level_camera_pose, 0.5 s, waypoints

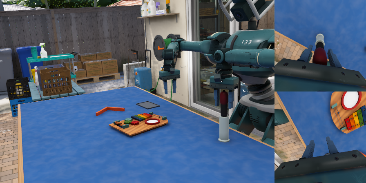R 163 379 1541, 0 100 0, -95 0 -31, 40. L 348 355 1144, 0 100 0, -68 0 73, 52. Base. Camera 520, -2 23 97, 100 7 0
R541595635500600500405500469040 L587589536500600500432500573052 B500500500

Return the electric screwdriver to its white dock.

L587577536500600500432500573056
